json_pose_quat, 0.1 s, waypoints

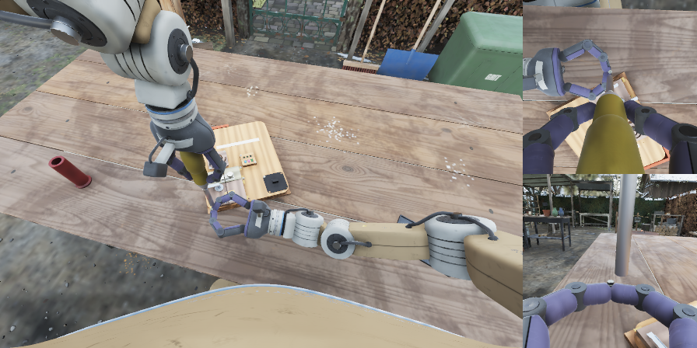R 308 124 99, 20 98 0, 98 -20 0, 0, tips 0 -6 129, 0 7 130. L 315 116 245, -2 1 -100, 19 98 1, 22, tips 0 20 146, 0 -19 146. Base. Head 0 57. Camera 91 0 598, 54 0 -84, 0 -100 0
{"right": {"position": [0.308, 0.124, 0.099], "rotation": [0.448, -0.548, -0.449, -0.545], "gripper": 0.000, "thumb": [0.000, -0.006, 0.129], "index": [0.000, 0.007, 0.130]}, "left": {"position": [0.315, 0.116, 0.245], "rotation": [0.010, -0.095, -0.995, -0.006], "gripper": 0.022, "thumb": [0.000, 0.020, 0.146], "index": [0.000, -0.019, 0.146]}, "base": [0.000, 0.000, 0.000], "head": [-0.001, 0.994]}

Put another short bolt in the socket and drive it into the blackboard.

{"right": {"position": [0.308, 0.123, 0.099], "rotation": [0.445, -0.549, -0.450, -0.545], "thumb": [0.000, -0.001, 0.125], "index": [0.000, 0.001, 0.126]}, "left": {"position": [0.315, 0.116, 0.246], "rotation": [0.010, -0.093, -0.996, -0.007], "gripper": 0.007, "thumb": [0.000, -0.010, 0.131], "index": [0.000, 0.024, 0.119]}, "head": [-0.012, 0.993]}
